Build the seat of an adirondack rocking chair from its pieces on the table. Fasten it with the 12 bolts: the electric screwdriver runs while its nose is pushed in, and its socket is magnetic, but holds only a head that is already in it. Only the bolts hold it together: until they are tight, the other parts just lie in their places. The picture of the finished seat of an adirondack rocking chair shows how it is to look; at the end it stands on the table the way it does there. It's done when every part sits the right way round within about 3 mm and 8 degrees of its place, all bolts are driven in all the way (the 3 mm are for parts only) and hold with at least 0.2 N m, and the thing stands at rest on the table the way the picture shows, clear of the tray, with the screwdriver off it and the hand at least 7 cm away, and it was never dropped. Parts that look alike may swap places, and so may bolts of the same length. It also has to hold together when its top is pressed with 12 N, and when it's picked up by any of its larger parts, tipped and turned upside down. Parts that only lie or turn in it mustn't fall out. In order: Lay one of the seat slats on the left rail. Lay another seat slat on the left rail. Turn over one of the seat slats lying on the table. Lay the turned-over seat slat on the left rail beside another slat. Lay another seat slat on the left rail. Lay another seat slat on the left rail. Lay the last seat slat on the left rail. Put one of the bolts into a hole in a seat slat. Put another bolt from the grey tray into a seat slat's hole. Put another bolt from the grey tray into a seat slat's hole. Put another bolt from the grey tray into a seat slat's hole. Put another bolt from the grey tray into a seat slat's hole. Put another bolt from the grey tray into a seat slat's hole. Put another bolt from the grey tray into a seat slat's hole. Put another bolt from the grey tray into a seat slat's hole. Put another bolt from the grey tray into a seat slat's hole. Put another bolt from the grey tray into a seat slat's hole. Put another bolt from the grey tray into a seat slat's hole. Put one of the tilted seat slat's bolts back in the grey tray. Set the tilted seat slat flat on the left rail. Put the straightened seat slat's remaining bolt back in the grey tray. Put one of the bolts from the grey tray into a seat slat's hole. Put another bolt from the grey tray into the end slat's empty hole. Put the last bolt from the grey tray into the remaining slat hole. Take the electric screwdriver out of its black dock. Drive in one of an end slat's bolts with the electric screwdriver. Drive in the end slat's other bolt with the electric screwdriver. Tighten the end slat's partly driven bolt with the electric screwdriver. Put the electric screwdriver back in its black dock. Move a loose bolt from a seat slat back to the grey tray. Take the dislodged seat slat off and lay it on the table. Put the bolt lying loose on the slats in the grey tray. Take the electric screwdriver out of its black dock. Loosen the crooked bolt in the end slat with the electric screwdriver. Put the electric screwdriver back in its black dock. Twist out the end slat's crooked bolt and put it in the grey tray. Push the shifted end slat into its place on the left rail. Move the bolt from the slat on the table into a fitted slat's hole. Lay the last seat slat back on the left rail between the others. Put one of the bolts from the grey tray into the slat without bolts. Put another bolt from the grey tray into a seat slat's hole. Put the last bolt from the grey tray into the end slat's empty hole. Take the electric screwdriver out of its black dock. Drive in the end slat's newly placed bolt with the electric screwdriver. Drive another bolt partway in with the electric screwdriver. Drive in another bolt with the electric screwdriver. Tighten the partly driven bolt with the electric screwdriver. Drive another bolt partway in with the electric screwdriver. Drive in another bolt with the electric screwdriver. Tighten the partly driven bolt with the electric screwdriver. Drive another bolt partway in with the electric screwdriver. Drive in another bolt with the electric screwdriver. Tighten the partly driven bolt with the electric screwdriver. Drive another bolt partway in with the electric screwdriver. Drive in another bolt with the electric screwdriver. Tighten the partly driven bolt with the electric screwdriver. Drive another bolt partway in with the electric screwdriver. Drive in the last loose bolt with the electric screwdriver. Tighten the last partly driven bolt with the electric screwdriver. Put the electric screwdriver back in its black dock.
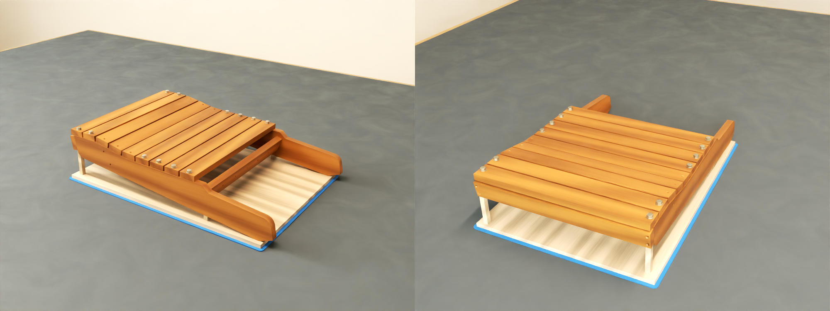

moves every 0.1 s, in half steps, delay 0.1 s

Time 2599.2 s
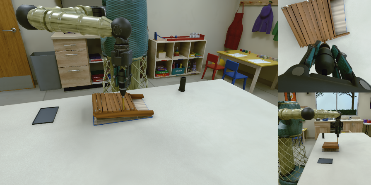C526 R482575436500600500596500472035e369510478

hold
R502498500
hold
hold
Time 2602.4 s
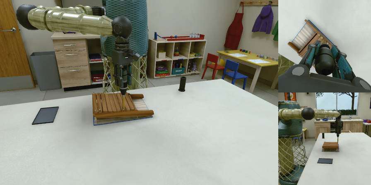C526 R482574435500600500426500432035e370510477

R500502500
hold
R498500502
hold
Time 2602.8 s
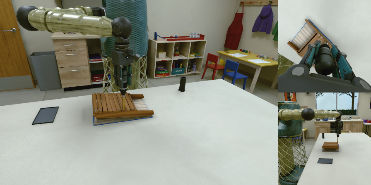C526 R482575435500600500427500431035e370511477

R498500500
R500500496
R504500496
R506500500
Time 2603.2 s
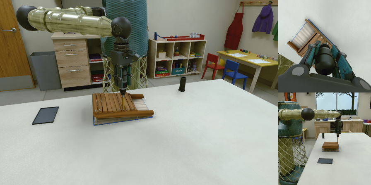C526 R482575435500600500427501431035e369512477

hold
R502496504
hold
R500496504
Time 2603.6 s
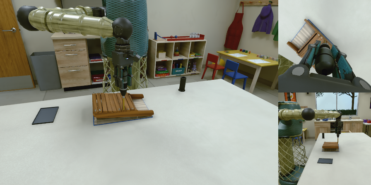C526 R483575435500600500427500431035e370511477

R498496504
R498498502
R498498500
R500498500
